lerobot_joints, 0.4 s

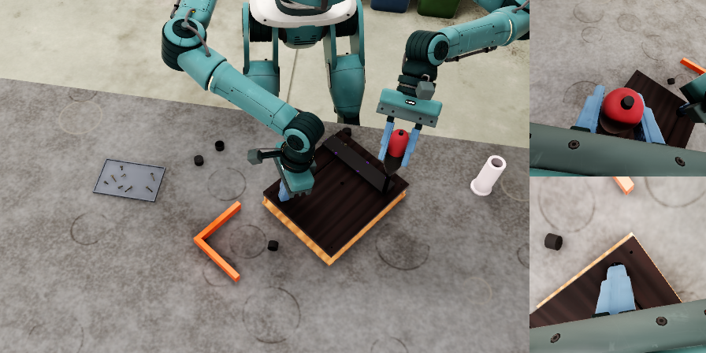R joints 91 20 -101 71 -93 85 129, 561 -134 820, 5 -15 -99, -98 -22 -2, 0. L joints 88 34 -77 100 -121 66 41, 595 67 986, 66 -31 -68, -45 -89 -4, 33. Torso joints 294. Base. Camera 1154 -240 1830, -54 6 -84, 10 100 0
{"right_j1.pos": 91.4, "right_j2.pos": 20.5, "right_j3.pos": -101.0, "right_j4.pos": 71.4, "right_j5.pos": -93.2, "right_j6.pos": 85.2, "right_j7.pos": 128.9, "right_grip.pos": 0, "left_j1.pos": 87.9, "left_j2.pos": 34.3, "left_j3.pos": -76.7, "left_j4.pos": 99.9, "left_j5.pos": -121.3, "left_j6.pos": 66.1, "left_j7.pos": 40.5, "left_grip.pos": 30, "t1.pos": 293.7, "forward.pos": 0.0, "left.pos": 0.0, "turn_left.pos": 0.0}

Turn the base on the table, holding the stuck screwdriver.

{"right_j1.pos": 90.9, "right_j2.pos": 22.0, "right_j3.pos": -101.6, "right_j4.pos": 73.0, "right_j5.pos": -92.9, "right_j6.pos": 86.5, "right_j7.pos": 135.5, "right_grip.pos": 0, "left_j1.pos": 88.0, "left_j2.pos": 31.4, "left_j3.pos": -77.1, "left_j4.pos": 95.4, "left_j5.pos": -123.8, "left_j6.pos": 66.1, "left_j7.pos": 42.0, "left_grip.pos": 9, "t1.pos": 293.3, "forward.pos": 0.0, "left.pos": 0.0, "turn_left.pos": 0.0}
